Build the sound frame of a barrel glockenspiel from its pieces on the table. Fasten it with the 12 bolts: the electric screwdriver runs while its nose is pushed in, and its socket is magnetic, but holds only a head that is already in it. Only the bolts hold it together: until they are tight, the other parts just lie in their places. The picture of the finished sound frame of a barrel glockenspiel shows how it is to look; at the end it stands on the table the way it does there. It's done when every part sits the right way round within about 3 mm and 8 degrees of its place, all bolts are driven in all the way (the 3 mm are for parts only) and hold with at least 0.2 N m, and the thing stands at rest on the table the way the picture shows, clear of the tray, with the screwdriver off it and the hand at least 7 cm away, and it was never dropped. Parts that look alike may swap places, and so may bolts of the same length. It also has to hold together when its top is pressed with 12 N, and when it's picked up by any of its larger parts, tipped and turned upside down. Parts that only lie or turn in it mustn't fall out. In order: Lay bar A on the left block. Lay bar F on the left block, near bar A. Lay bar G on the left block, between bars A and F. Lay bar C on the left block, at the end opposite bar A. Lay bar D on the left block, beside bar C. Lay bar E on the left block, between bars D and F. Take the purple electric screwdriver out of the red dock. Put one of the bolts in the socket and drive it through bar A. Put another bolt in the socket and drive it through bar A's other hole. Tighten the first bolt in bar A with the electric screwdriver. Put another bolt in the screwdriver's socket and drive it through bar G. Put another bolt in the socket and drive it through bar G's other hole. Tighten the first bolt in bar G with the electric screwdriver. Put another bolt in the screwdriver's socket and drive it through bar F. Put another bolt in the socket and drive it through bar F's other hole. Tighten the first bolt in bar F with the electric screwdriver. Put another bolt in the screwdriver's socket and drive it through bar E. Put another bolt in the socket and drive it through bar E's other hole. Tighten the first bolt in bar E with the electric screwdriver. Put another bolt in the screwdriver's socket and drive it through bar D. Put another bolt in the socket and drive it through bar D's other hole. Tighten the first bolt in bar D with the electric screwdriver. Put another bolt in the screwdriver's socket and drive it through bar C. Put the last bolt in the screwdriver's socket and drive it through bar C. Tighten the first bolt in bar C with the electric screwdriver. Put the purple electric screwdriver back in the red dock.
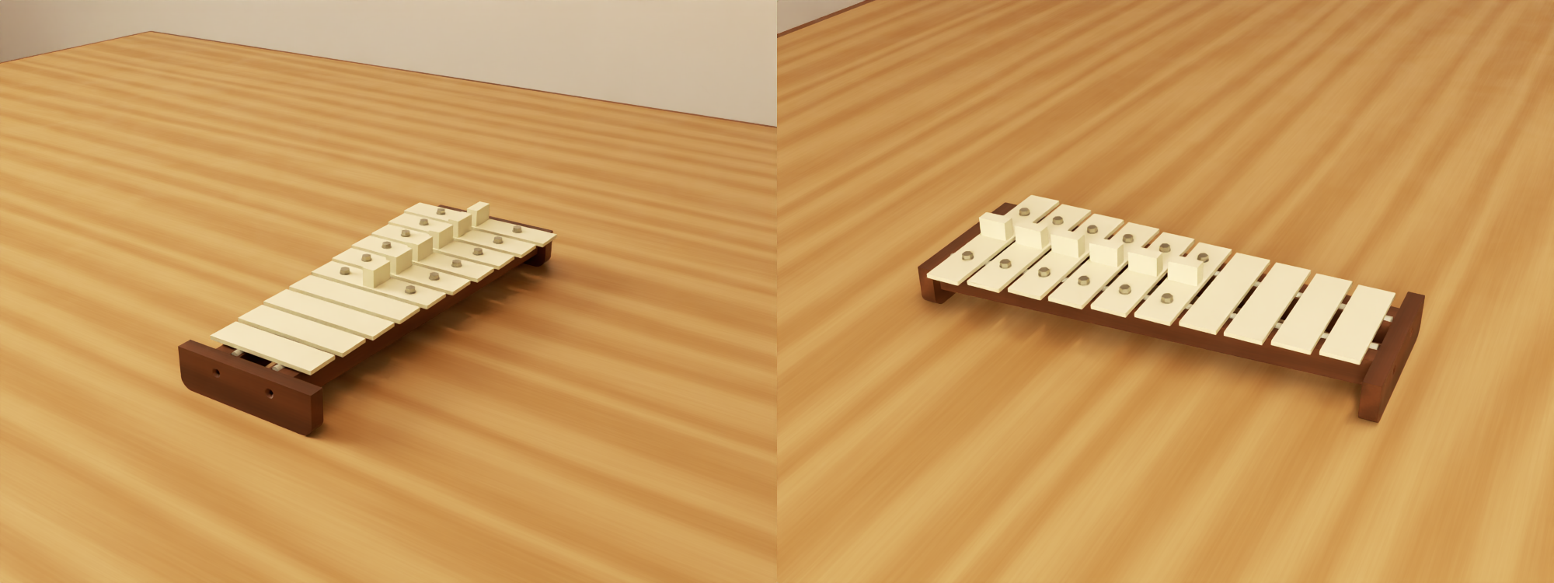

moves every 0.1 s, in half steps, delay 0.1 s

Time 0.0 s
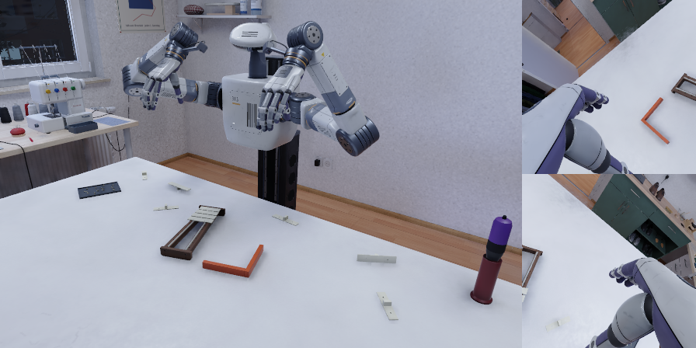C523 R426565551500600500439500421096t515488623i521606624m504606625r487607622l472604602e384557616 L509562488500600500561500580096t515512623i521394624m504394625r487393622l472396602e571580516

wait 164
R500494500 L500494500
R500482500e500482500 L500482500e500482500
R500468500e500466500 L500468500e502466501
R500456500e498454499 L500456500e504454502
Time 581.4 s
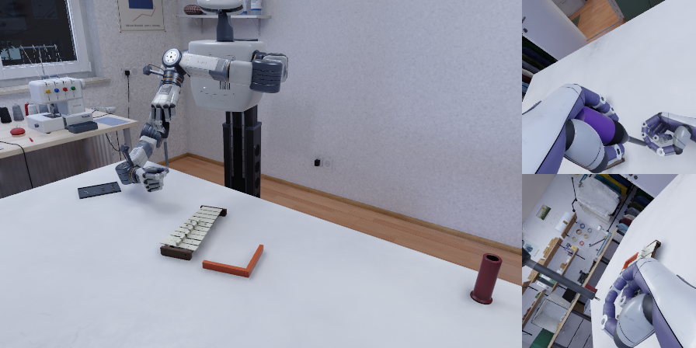C523 R422626556599483497497500400000t517540606i519551607m507543571r490541563l479540557e381624663 L421586556500600502525498597027t515477624i524436625m506435625r490456556l478458551e505543550

hold
hold
hold
hold
hold
Li497516494
hold
hold
hold
hold
R500500500
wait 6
R486500503501502503500t501504498i501496498 L504496495500502500500
R458500506501504507500t502510494i502491494m500500499r500500499l500500499 L514496482
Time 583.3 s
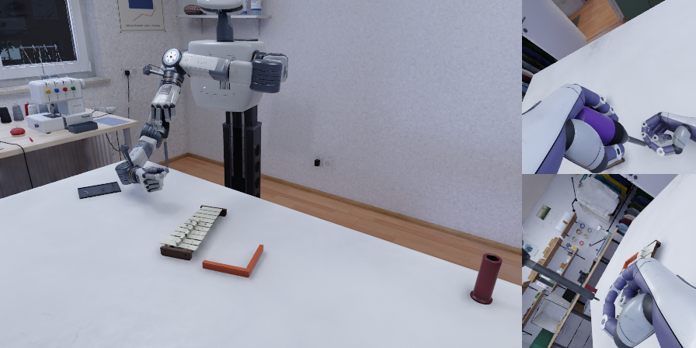C523 R422626556599483497497500400000t517540606i519551607m507543571r490541564l479540558e381624663 L421586556500600502525498597027t515477624i524436625m506435625r490456556l478458551e505543550

R442500512501506513500t502512493i502489493m500500497r500500497l501500498 L524500465500502500500
R450500515500510520500t503517489i503485489 L533506449500504500500
R459502519502514525500t503516490i503486490 L543512436500506500500e564506498
R456502525504516530500t502509494i502493495m500500501r500500501l500500501e451478553 L549518428
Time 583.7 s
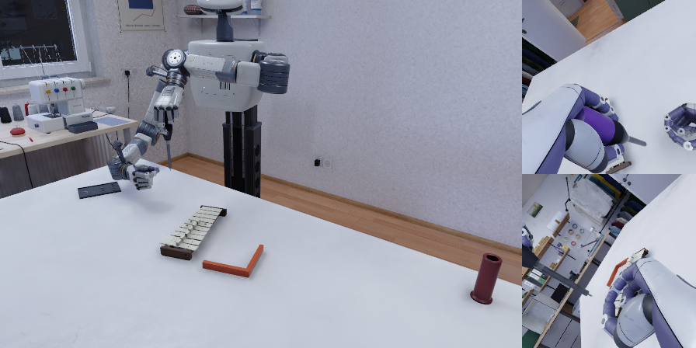C523 R411627559599495491491500400000t517541606i520550607m507543569r490541561l479540556e374621669 L426587548500600502527498596027t515477624i524436625m506435625r490456556l478458551e516544549

R448504530505518533500t501500498i500502499m499501503r500500504 L554524421500504500500e575512502
R442508532505516533500t500496500i499506500m499501504l500500503 L553528419500506500500
R438504532505516533500i499506501r500500502l500500502 L552524416
R437508534508518532500m500500502r500500502l500500502 L554534421500504500500
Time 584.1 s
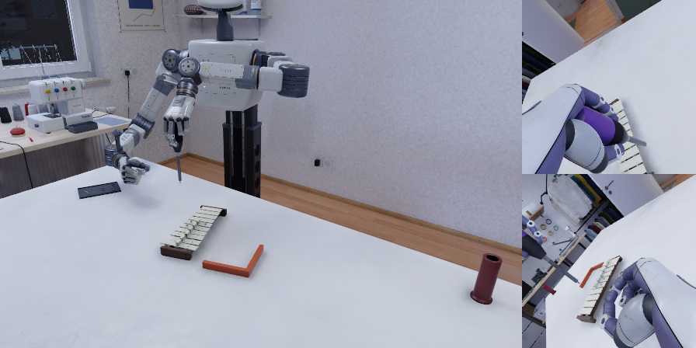C523 R400629564596520479478500402000t518540605i519554607m506544572r490540565l479540558e362614681 L438592530500600502531498595027t515477624i524435625m506435625r490456556l478458551e531548550

R437506534511518531500t500498501m500500502e440452552 L552534422497504501500
R435508535511518531500l500499501 L550536421497504501500e545512511
R435512535511518531500t500499500i500501500 L546536424500504500500
R435514533512516532500 L542532435500504500500
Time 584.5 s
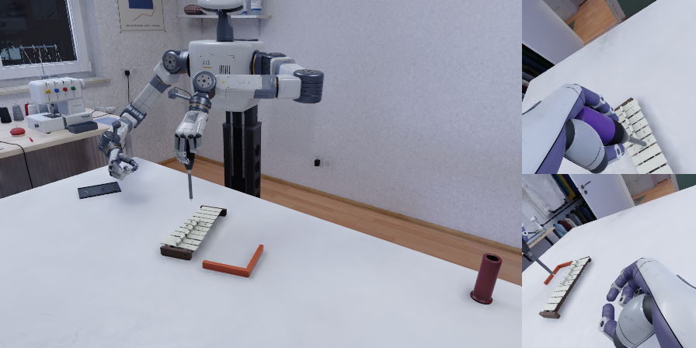C523 R385631571584543468465500406000t517537606i518557608m506544574r490540566l479539560e350602692 L449601513500600502534498594027t515477624i524435625m506435625r490456556l478458551e540551553

R439516534515516531500t500499500i500501500 L534534452500504500500
R440516533515518531500 L524530465499504502500
R442516532514516528500t500499500i500501500m500499500 L513524480
R441518529517516527500 L507516490
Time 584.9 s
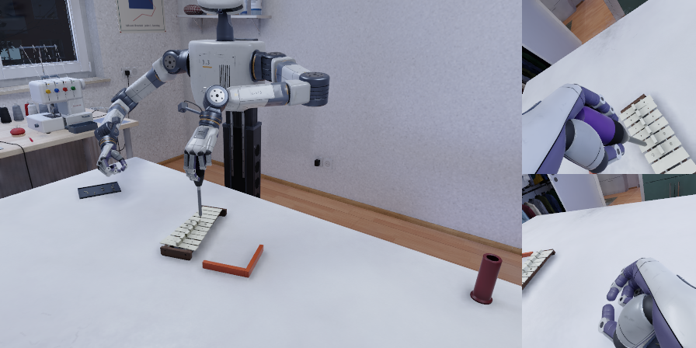C523 R372636578568564464453500411000t517536606i519558608m506544574r490540566l479539560e342589698 L456608503500600502537498593027t515477624i524436625m506435625r490456556l478458551e544554554

R441522529518518528500t500499500i500501500 L504510495
R442524527518518530500 L501506498498502499500
R446526524518518528500 L502502501
R451530522521518527500 L500500500500500500500
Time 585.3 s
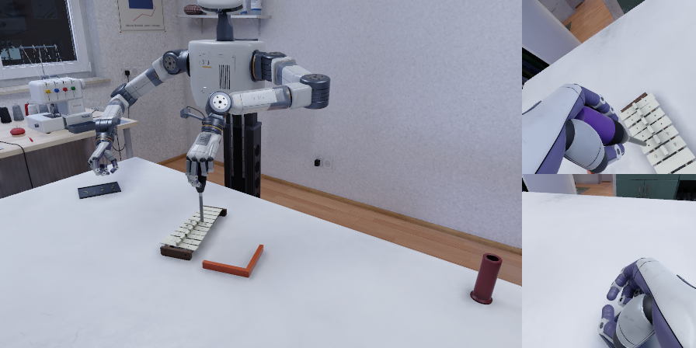C523 R358641584548581466442500418000t517536606i519558608m506543574r490540566l479539560e343589702 L456610502500600501537499593027t515477624i524436625m506435625r490456556l478458551e544555554

R459534519521518527500
R468534514518514523500
R475532511516512518500
R486528507513510515500
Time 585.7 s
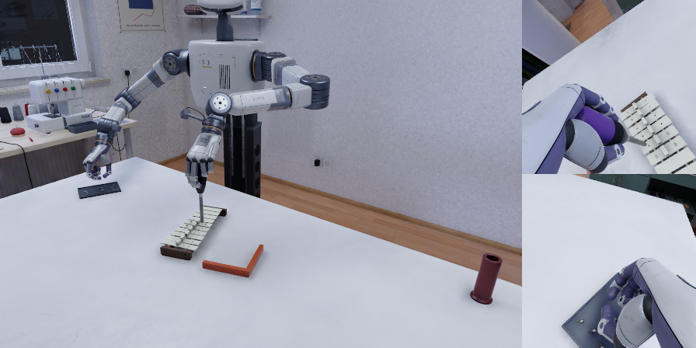C523 R349648588530592474433500426000t517535606i519559608m506543574r490540566l479539560e347594701 L457611502500600501537499593027t515477624i524436625m506435625r490456556l478458551e544555554

R492522503509506510500
R497518503505504504500
R497516503503502503500
R499512502
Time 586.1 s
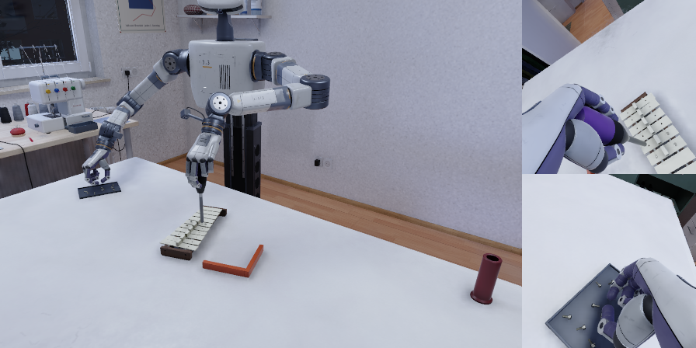C523 R347653588523595478430500429000t517535606i519559608m506543574r490540566l479539560e349598700 L457611502500600501537499593027t515477624i524436625m506435625r490456556l478458551e544555554

hold
hold
R500500500
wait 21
L501498503
L501500503
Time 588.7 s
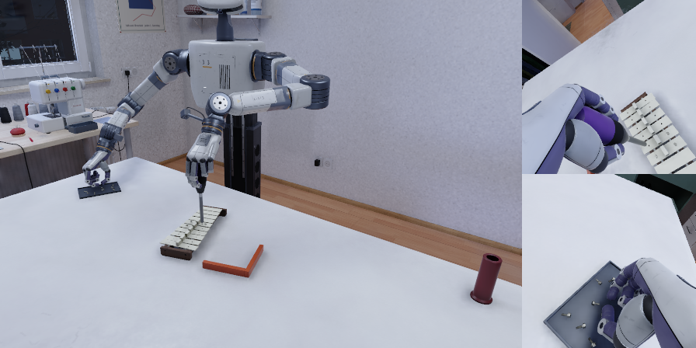C523 R347654588522595478430500429000t517535606i519559608m506543574r490540566l479539560e349598700 L456611502500600501537499593027t515477624i524436625m506435625r490456556l478458551e544555554

L500504504
L500506504
L501508503
L501508503
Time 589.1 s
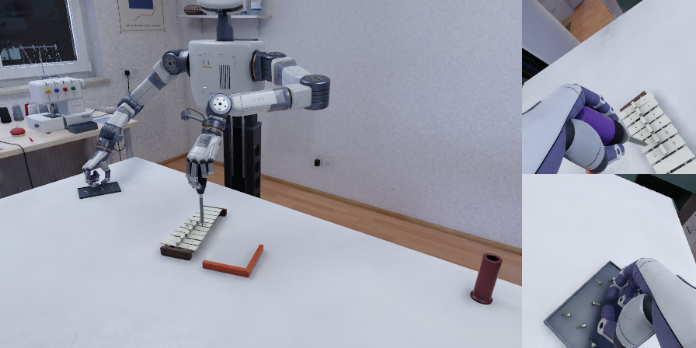C523 R347654588522595478430500429000t517535606i519559608m506543574r490540566l479539560e349598700 L457612503500600501537499593027t515477624i524436625m506435625r490456556l478458551e544556554

L499508502
L499504502
L500502500
L500500500
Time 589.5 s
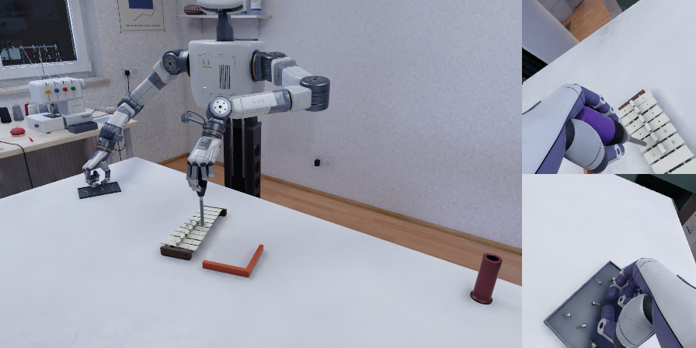C523 R347654588522595478430500429000t517535606i519559608m506543574r490540566l479539560e349598700 L457614503500600501537499593027t515477624i524436625m506435625r490456556l478458551e544557554

L500500500m500514494
hold
hold
hold
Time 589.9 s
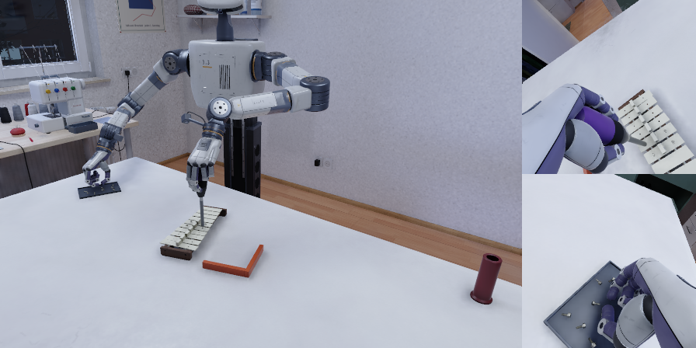C523 R347654588522595478430500429000t517535606i519559608m506543574r490540566l479539560e349598700 L457614503500600501537499593027t515477624i524436625m507435625r490456556l478458551e544557554

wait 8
L500500500
L499500497
L497500497
L497500497t504464486
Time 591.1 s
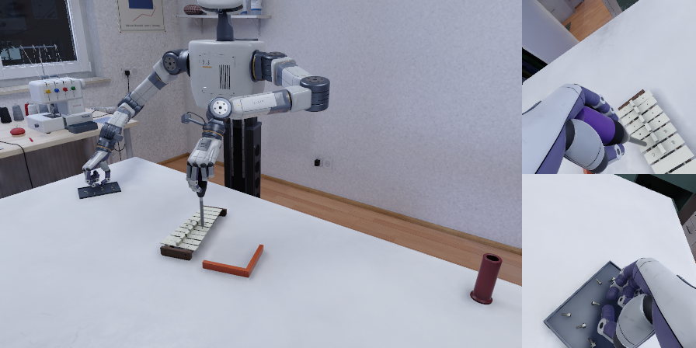C523 R347654589522595478430500429000t517535606i519559608m506543574r490540566l479539560e349598700 L457614503500600501537499593027t515477624i524436625m507435625r490456556l478458551e543557554

L497500497
hold
hold
L500496504
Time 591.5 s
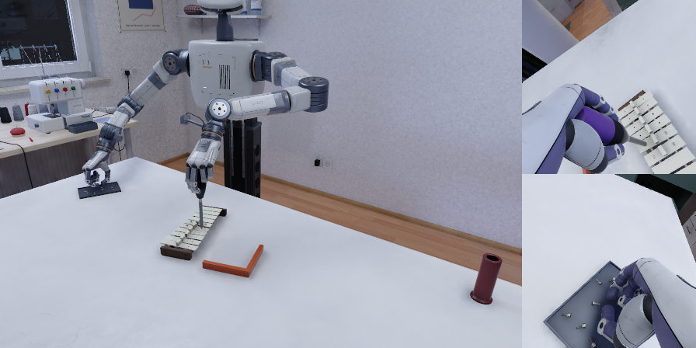C523 R347654588522595478430500429000t517535606i519559608m506543574r490540566l479539560e349598700 L456615502500600502537499593027t515477624i524436625m507435625r490456556l478458551e543557554

L502496505e503492499
Li497516495
hold
hold
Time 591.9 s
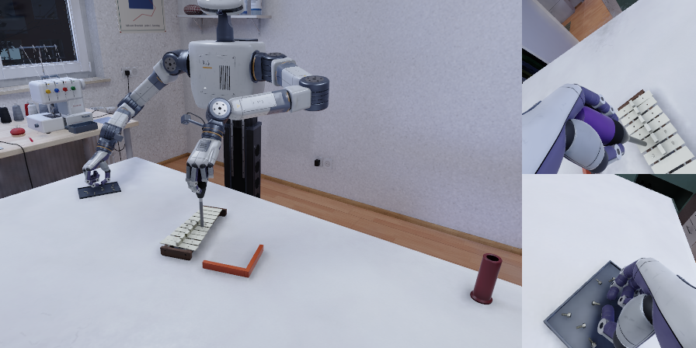C523 R347654588522595478430500429000t517535606i519559608m506543574r490540566l479539560e349598700 L456615503500600501537499593027t515477624i524435625m507435625r490456556l478458551e543557554

hold
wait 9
L501498503
hold
L501500503
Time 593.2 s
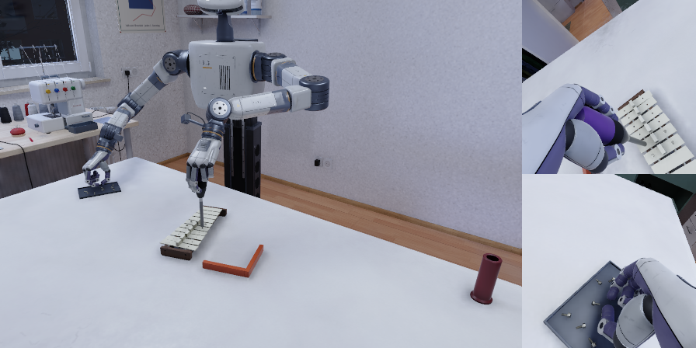C523 R347654588522595478430500429000t517535606i519559608m506543574r490540566l479539560e349598700 L456615503500600501537499593027t515477624i524435625m507435625r490456556l478458551e544557554

hold
L500500500
L500500500
hold
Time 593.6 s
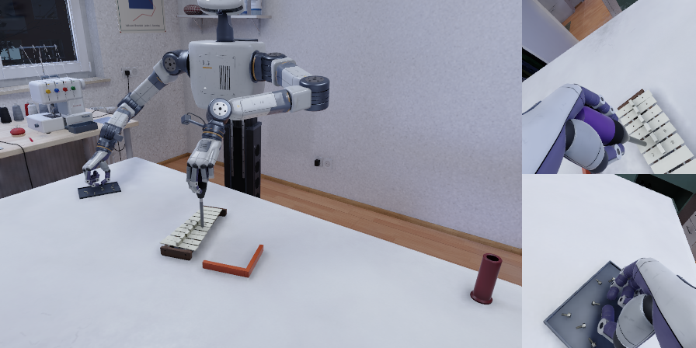C523 R347654588522595478430500429000t517535606i519559608m506543574r490540566l479539560e349598700 L457615503500600501537499593027t515477624i524435625m507435625r490456556l478458551e544557554

L499500502
Lt505464486
hold
hold
hold
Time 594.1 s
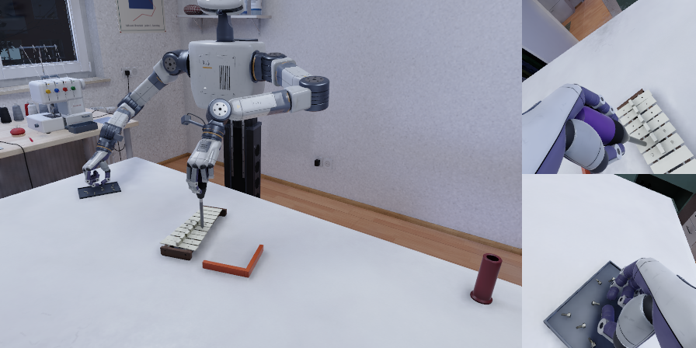C523 R347654588522595478430500429000t517535606i519559608m506543574r490540566l479539560e349598700 L456615503500600501537499593027t515477624i524435625m507435625r490456556l478458551e544557554

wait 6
Lt504465486
L501500498
L500500496
L498500495
L498498495
hold
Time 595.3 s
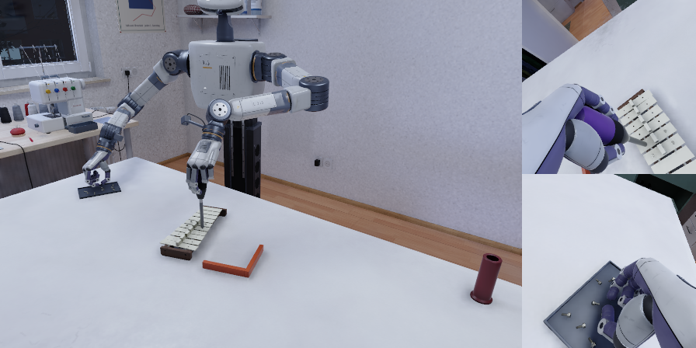C523 R347654588522595478430500429000t517535606i519559608m506543574r490540566l479539560e349598700 L456616502500600502537498593027t515478624i524436625m507435625r490456556l478458551e543557554

L499498497
L500498500
L500498504
L502500505
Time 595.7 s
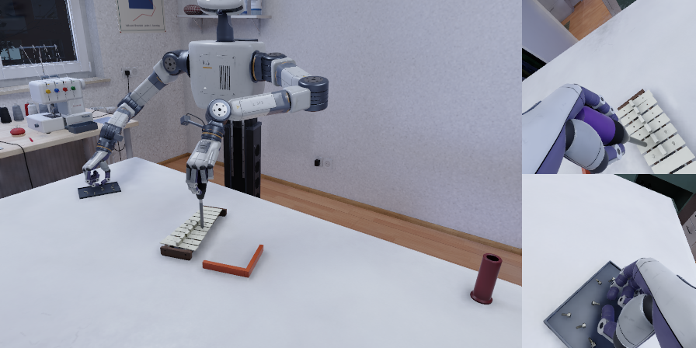C523 R347654588522595478430500429000t517535606i519559608m506543574r490540566l479539560e349598700 L456616502500600502537498593027t515478624i524436625m507435625r490456556l478458551e543557554

hold
hold
hold
Lt503465486
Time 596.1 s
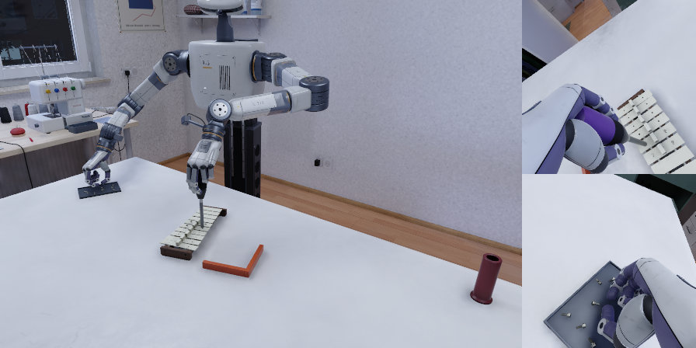C523 R347654588522595478430500429000t517535606i519559608m506543574r490540566l479539560e349598700 L457616503500600501537499593027t515477624i524435625m507435625r490456556l478458551e544557554

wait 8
L499502502
L501506503
L502508501
L502508501
L502510501
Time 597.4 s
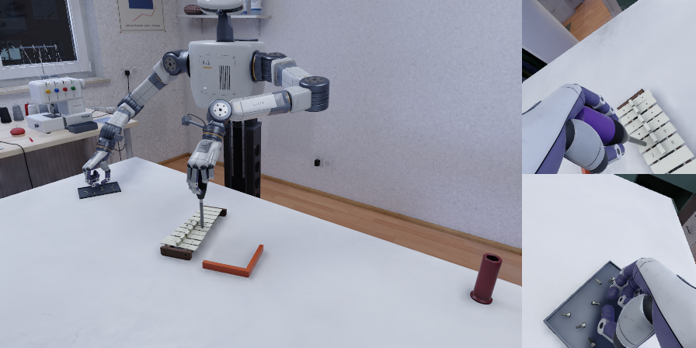C523 R347654589522595478430500429000t517535606i519559608m506543574r490540566l479539560e349598700 L457616503500600501537499593027t515477624i524435625m507435625r490457556l478458551e544557554

hold
hold
L500508500
hold
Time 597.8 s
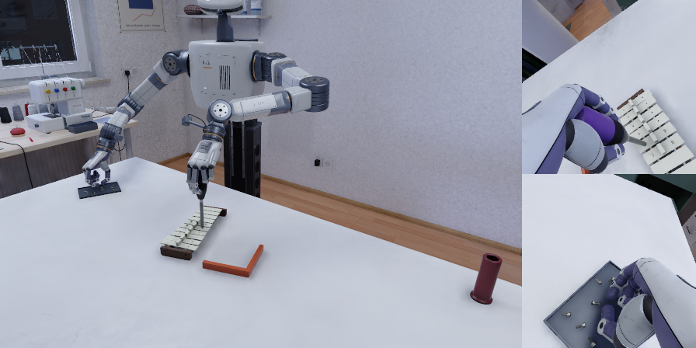C523 R347654589522595478430500429000t517535606i519559608m506543574r490540566l479539560e349598700 L457616503500600501537499593027t515477624i524435625m507435625r490457556l478458551e544558554

hold
hold
L502510501
hold
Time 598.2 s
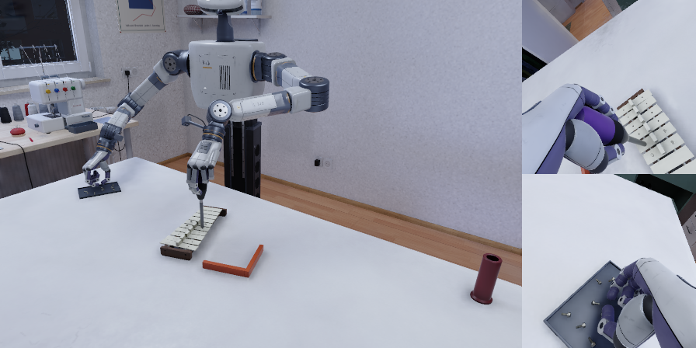C523 R347654589522595478430500429000t517535606i519559608m506543574r490540566l479539560e349598700 L457616503500600501537499593027t515477624i524435625m507435625r490457556l478458551e544558554

L500510500
hold
hold
hold
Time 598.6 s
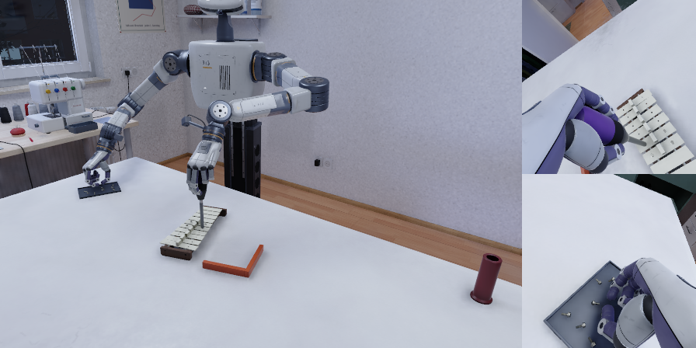C523 R347654589522595478430500429000t517535606i519559608m506543574r490540566l479539560e349598700 L457616503500600501537499593027t515477624i524435625m507435625r490457556l478458551e543558554

hold
hold
hold
hold
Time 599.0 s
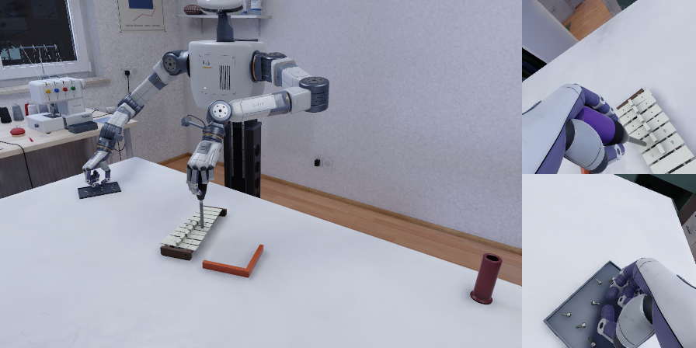C523 R347654589522595478430500429000t517535606i519559608m506543574r490540566l479539560e349598700 L457617503500600501537499593027t515477624i524435625m507435625r490457556l478458551e543558554

hold
hold
hold
L502508501
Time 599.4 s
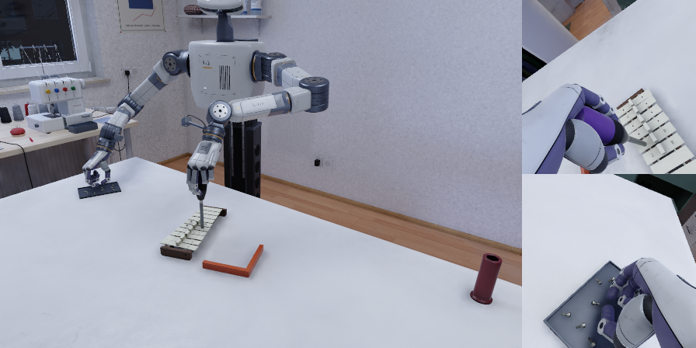C523 R347654589522595478430500429000t517535606i519559608m506543574r490540566l479539560e349598700 L457617503500600501537499593027t515477624i524435625m507435625r490457556l478458551e543558554

Li498515494
hold
hold
Li497515495
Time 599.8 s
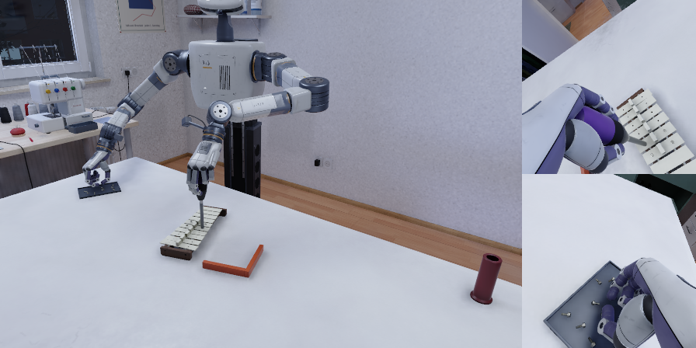C523 R347654589522595478430500429000t517535606i519559608m506543574r490540566l479539560e349598700 L457617503500600501537499593027t515477624i524435625m507435625r490457556l478458551e544558554

L500508500
hold
hold
L500508500t503465487
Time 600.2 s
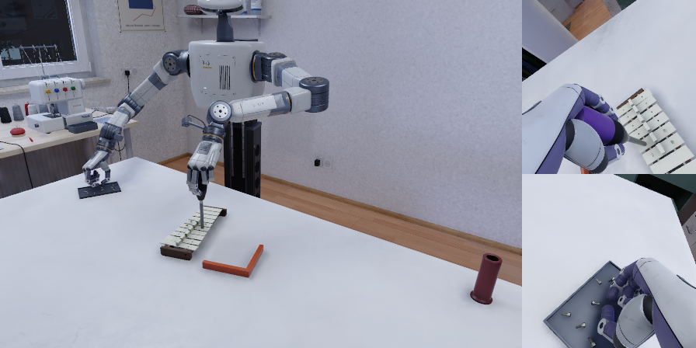C523 R347654589522595478430500429000t517535606i519559608m506543574r490540566l479539560e349598700 L457617503500600501537499593027t515477624i523435625m507435625r490457556l478458551e544558554

hold
L500510500
hold
hold
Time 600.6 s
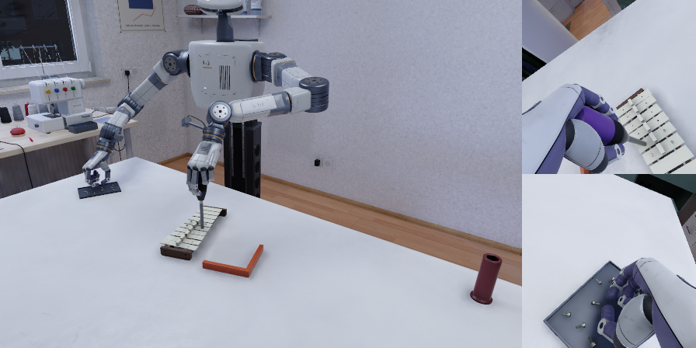C523 R347654589522595478430500429000t517535606i519559608m506543574r490540566l479539560e349598700 L457617503500600501537499593027t515477624i523435625m507435625r490457556l478458551e543558554

hold
hold
L499508502t499465487
Lt495465486m500511495
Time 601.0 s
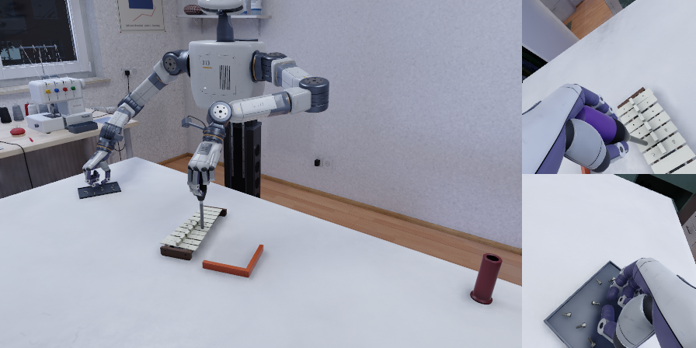C523 R347654589522595478430500429000t517535606i519559608m506543574r490540566l479539560e349598700 L457617502500600501536499593027t518477624i523435625m506436625r490457556l478458551e543558554

hold
Lm499513495
hold
hold
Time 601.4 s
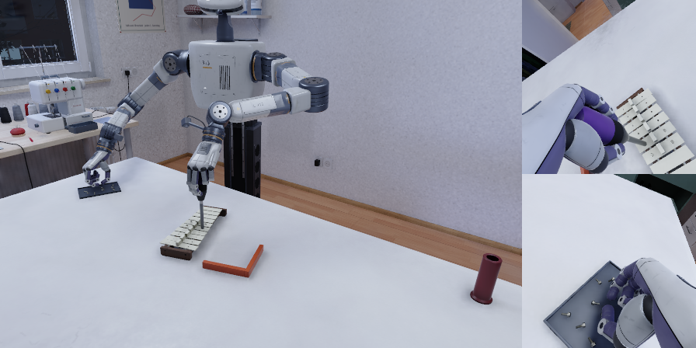C523 R347654589522595478430500429000t517535606i519559608m506543574r490540566l479539560e349598700 L457617503500600501537499593027t516477624i523435625m506435625r490456556l478458551e543558554

hold
Lt500465487m500514494
hold
hold
hold
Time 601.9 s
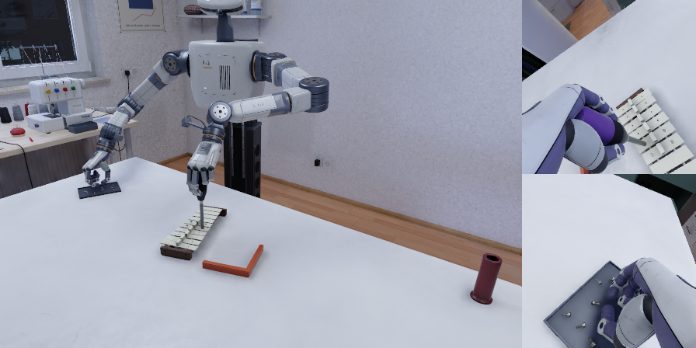C523 R347654589522595478430500429000t517535606i519559608m506543574r490540566l479539560e349598700 L457617503500600501537499593027t515477624i523435625m506435625r490456556l478458551e543558554

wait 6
L502508501500498500500
L500504500500494500500t499465486
L500500500501492498500
L500500500501490498500
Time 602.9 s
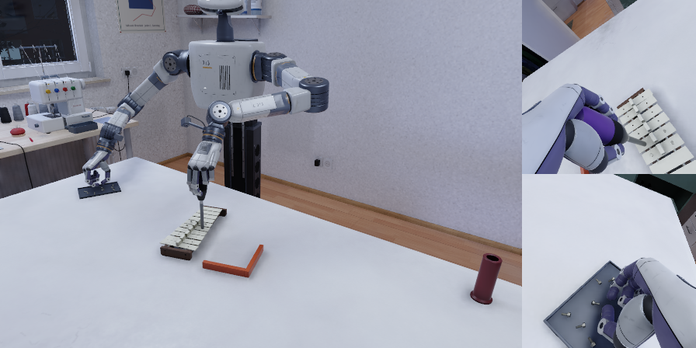C523 R347654589522595478430500429000t517535606i519559608m506543574r490540566l479539560e349598700 L457617503500600501534499594027t514477624i523435625m506435625r490456556l478458551e543558554

L500500500500498500500
L500500500500512500500
L502498501500510500500
L500498500500494500500
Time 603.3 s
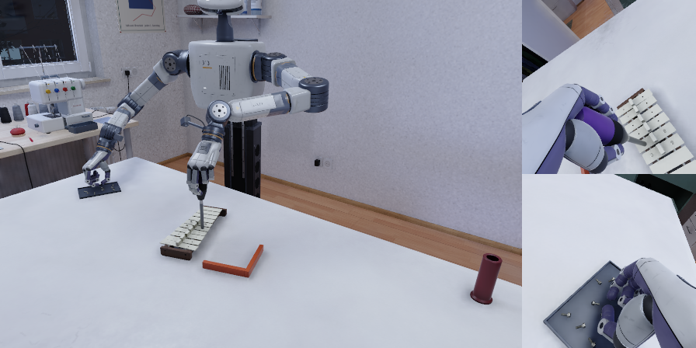C523 R347654588522595478430500429000t517535606i519559608m506543574r490540566l479539560e349598700 L457617503500600501536499593027t514477624i523435625m506435625r490456556l478458551e544558554

L500498500t500465487
L500496500500508500500
hold
L502496501500494500500
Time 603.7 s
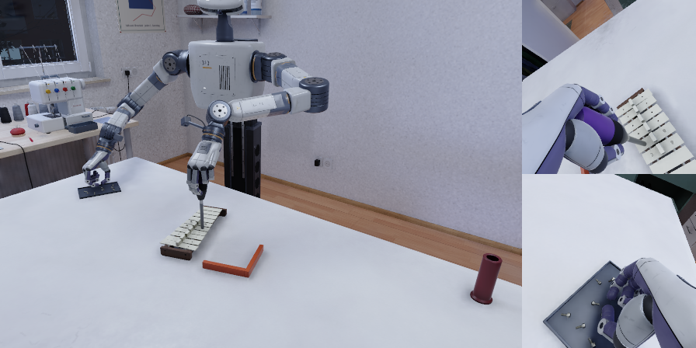C523 R347654588522595478430500429000t517535606i519559608m506543574r490540566l479539560e349598700 L457617503500600501537499593027t514477624i523435625m506435625r490456556l478458551e544558555

hold
L499494502499508497500e501490498
L500494500
L500494500500496500500
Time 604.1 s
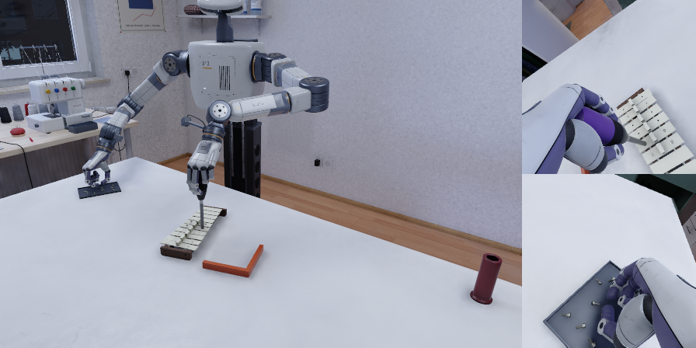C523 R347655588522595478430500429000t517535606i519559608m506543574r490540566l479539560e349599700 L457617503500600501538499592027t514477624i523435625m506435625r490456556l478458551e544557554

L500492500500490500500
L500490500500500500500
L499490502500506500500
hold
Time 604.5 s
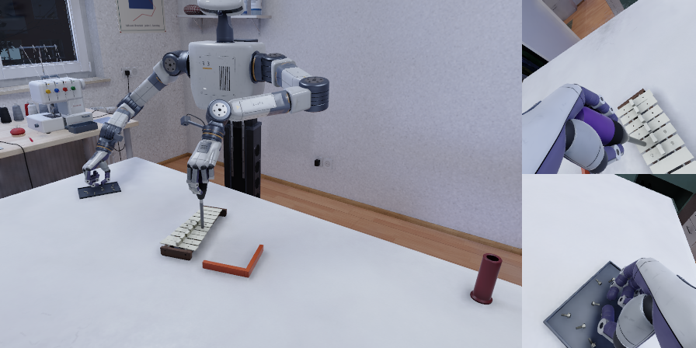C523 R347654588522595478430500429000t517535606i519559608m506543574r490540566l479539560e349599700 L457615503500600501536499593027t514478624i523435625m506435625r490456556l478458551e544557554

L500498500501502498500
L500500500
Lt501465486
hold
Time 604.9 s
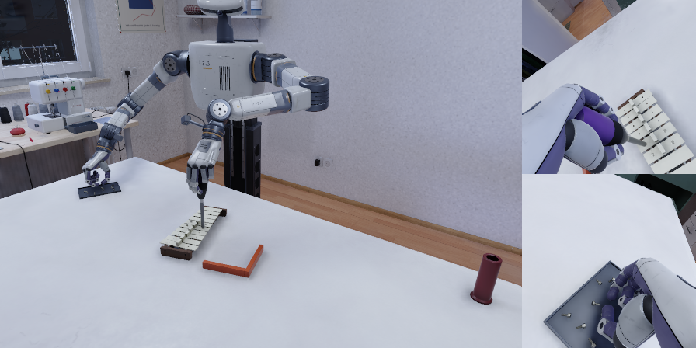C523 R347654588522595478430500429000t517535606i519559608m506543574r490540566l479539560e349599700 L457616503500600502537498593027t514478624i523435625m506435625r490456556l478458551e544557554

hold
L500492500
L497486501
L490480502
L482478505
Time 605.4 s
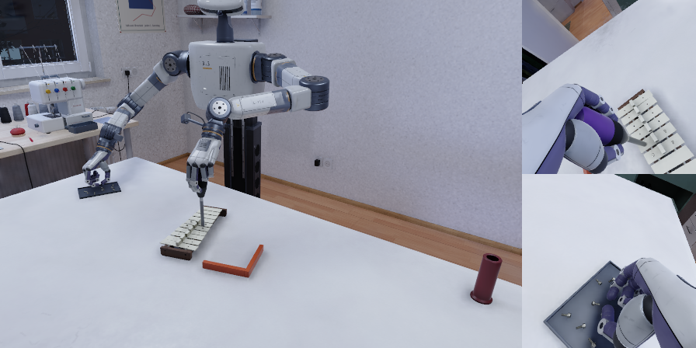C523 R347654588522595478430500429000t517535606i519559608m506543574r490540566l479539560e349599700 L456614503500600502537498593027t514478624i523435625m506435625r490456556l478458551e543556554

L474478508
L467484510498500499500t502465486
L465490511
L467494510
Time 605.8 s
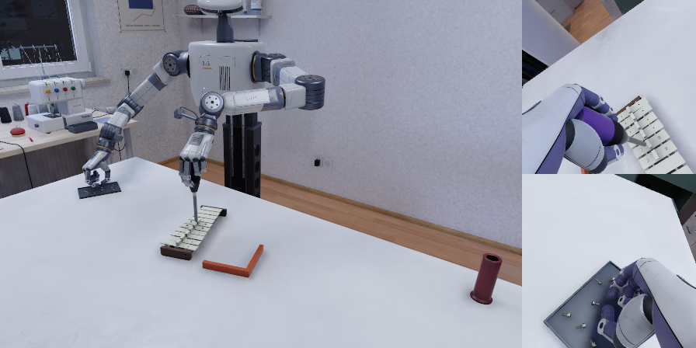C523 R347654588522595478430500429000t517535606i519559608m506543574r490540566l479539560e349599700 L449611505501600501537499593027t514478624i523435625m506435625r490456556l478458551e538556552

L474496508
L479500508
L487502505e488496497
L492502503
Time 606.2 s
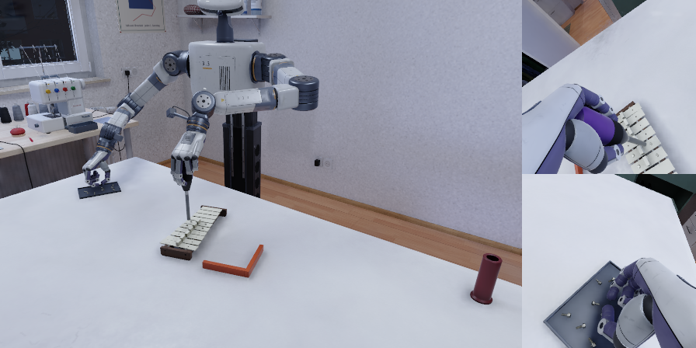C523 R347654588522595478430500429000t517535606i519559608m506543574r490540566l479539560e349599700 L445611506501600501537499593027t514478624i523435625m506435625r490456556l478458551e534556551

L496500500
hold
L500500500
hold
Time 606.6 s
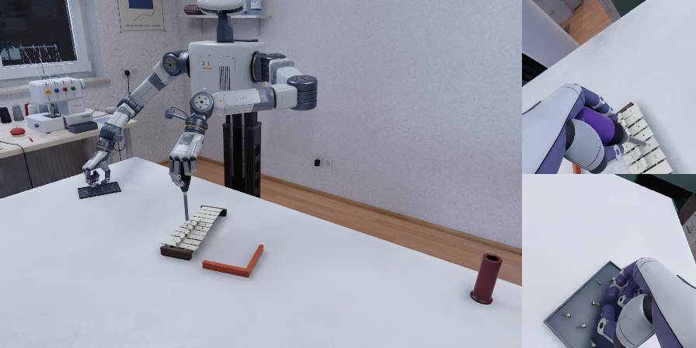C523 R347654588522595478430500429000t517535606i519559608m506543574r490540566l479539560e349599700 L444611506501600501537499593027t514478624i523435625m506435625r490456556l478458551e534556551

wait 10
Lt503465486i499515495
hold
hold
hold
hold
